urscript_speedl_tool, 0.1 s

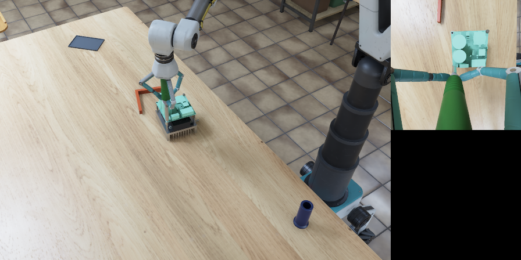R -85 970 1058, 1 100 3, 99 -1 -17, 21, tips 0 -18 165, 14 7 165, -15 8 166. Base. Camera 1141, 1 72 69, 100 -1 0

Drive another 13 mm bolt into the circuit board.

speedl(in_tool([0.005, 0.004, 0.015, 0.00, 0.00, 0.00]), a=5)
rq_move(246)
set_thumb([0.000, 0.000, 0.000])
set_index([0.000, 0.000, 0.000])
set_middle([0.000, 0.000, 0.000])
set_base([0.000, 0.000, 0.00])
